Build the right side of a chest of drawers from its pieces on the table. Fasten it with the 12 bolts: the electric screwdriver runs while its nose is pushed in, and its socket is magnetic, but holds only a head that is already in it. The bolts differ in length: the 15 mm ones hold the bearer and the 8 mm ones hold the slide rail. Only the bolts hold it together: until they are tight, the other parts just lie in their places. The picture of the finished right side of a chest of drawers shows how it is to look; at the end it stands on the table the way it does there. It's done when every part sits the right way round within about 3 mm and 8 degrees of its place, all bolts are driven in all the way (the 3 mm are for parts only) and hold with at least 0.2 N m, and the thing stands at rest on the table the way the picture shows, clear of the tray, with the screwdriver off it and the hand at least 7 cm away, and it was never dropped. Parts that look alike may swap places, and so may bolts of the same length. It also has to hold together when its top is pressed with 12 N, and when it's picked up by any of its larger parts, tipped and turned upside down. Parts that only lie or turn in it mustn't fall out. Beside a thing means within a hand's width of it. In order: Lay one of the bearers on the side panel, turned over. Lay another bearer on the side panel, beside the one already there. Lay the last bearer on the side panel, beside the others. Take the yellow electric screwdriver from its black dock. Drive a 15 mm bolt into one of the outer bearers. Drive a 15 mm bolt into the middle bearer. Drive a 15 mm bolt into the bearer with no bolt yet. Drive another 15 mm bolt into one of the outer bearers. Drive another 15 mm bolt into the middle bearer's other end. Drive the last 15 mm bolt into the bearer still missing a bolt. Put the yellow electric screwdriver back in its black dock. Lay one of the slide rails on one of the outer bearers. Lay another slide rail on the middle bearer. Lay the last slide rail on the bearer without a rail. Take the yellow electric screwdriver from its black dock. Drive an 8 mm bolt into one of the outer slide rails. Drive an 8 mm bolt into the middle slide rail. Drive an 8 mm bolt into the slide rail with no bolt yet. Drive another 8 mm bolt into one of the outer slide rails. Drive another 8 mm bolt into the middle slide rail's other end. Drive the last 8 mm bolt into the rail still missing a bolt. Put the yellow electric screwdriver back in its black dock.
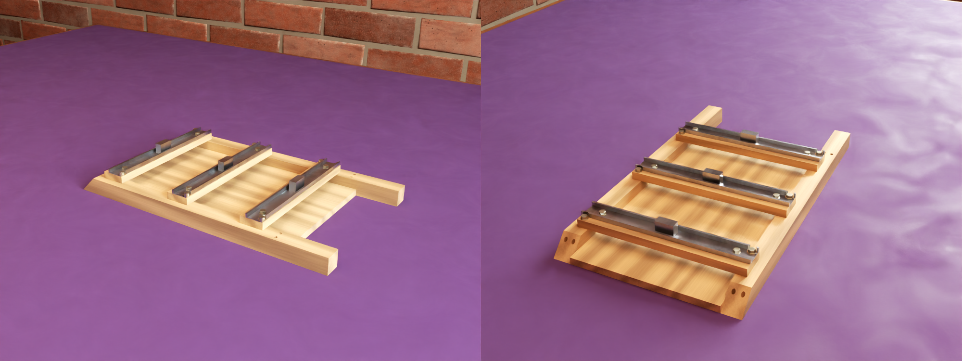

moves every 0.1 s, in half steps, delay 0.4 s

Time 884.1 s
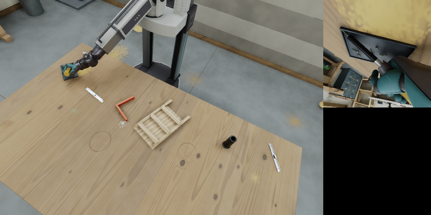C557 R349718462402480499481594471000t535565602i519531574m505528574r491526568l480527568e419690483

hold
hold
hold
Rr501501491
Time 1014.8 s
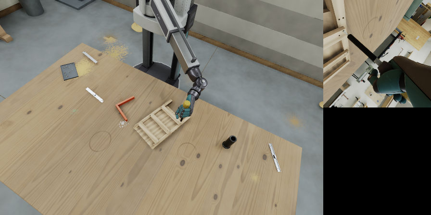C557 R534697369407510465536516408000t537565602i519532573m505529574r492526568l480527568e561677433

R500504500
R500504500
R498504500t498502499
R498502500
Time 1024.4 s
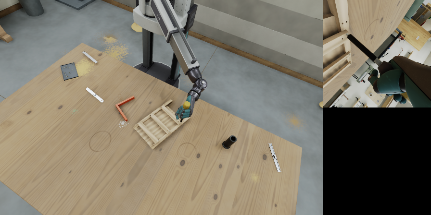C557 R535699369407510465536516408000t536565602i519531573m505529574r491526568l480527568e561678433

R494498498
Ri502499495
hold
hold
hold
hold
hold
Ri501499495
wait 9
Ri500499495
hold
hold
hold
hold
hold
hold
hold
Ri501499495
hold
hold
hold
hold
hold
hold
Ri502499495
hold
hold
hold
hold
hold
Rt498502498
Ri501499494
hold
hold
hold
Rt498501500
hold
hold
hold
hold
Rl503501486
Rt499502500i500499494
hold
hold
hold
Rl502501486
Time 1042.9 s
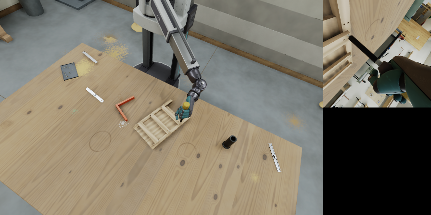C557 R534700369407511465536516408000t536565602i519532574m505529574r492526568l480528568e561679432

hold
R498506500
R498506500
R498508500
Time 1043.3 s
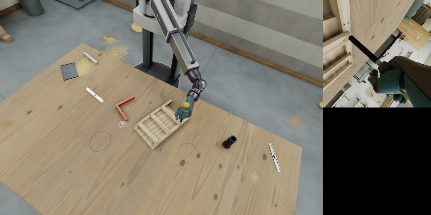C557 R534700369407511465536516408000t536565602i519532574m505529574r491526568l480527568e560679432

Ri500499494
Rr501501491
hold
hold
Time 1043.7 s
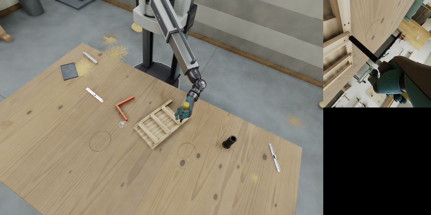C557 R534701369407511465536516408000t536565602i519532574m505529574r491526568l480527568e560679432

R498506498
R498508498
Ri501499495
R498506500
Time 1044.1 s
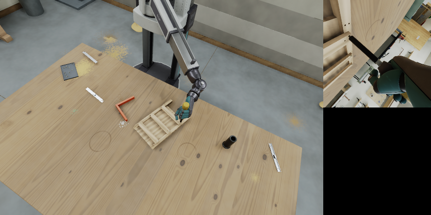C557 R534701369407511465536516408000t536565602i519532573m505529574r492526568l480527568e560680432

Rr500501491
R498506500
Ri502499495
hold
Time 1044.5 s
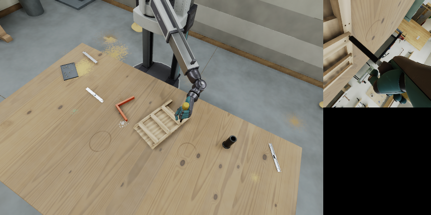C557 R534701369407511465536516408000t536565602i519532574m505529574r492526568l480527568e560680432

hold
R498506500
hold
Ri501499494
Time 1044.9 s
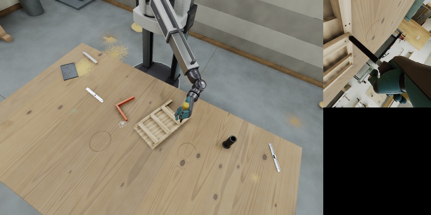C557 R534701369407511465536516408000t536565602i519531574m505529574r492526568l480527568e560680432

hold
hold
Rt499503498
R498506500
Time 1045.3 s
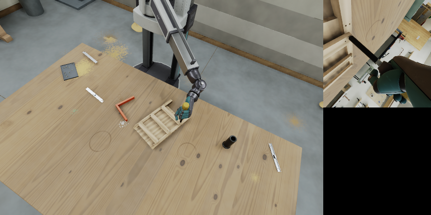C557 R534701369407511465536516408000t536565602i519531574m505529574r492526568l480527568e560680432

hold
R498508500l502501485
hold
Rt498502499
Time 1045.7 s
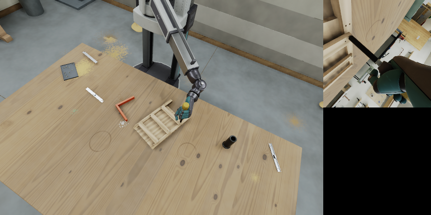C557 R534701369407511465536516408000t536565601i519531574m505529574r492526568l480527568e560680432

hold
Rr500501491
R498508498l503501485
hold
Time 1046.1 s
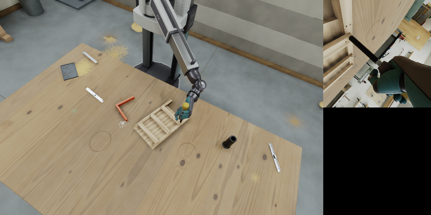C557 R534702369407511466536516408000t536566601i519531574m505529574r492526568l479527568e560680432

R498506500
R498506500
hold
R498508500
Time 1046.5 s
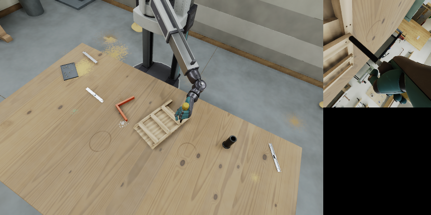C557 R534702369407511465536516408000t536566601i519531574m505529574r492526568l480527568e560680432

hold
hold
hold
R498508500
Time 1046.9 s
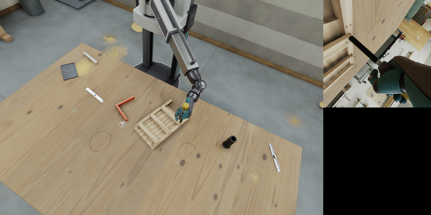C557 R534702369407511465536516408000t536566601i519531574m505529574r492526568l480527568e560680432

hold
hold
hold
hold
